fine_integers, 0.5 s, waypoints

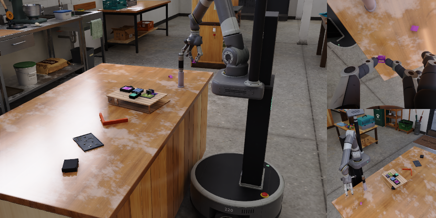R 390 -366 153, 1 -1 -100, 85 -53 1, 18, tips 0 -22 176, 30 111 167, 0 20 178, -30 111 167. Base. Camera -168 1866 751, 31 -87 -39, -94 -33 -2
39028,-36605,15293,27359,15252,49,1827,0,-2169,17616,3034,11074,16726,0,1988,17824,-3034,11076,16742,0,0,0

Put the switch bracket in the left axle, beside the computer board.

40770,-24582,31575,29341,11223,7,372,0,-1819,17522,3034,11042,16747,0,1449,17718,-3034,11051,16758,0,0,1
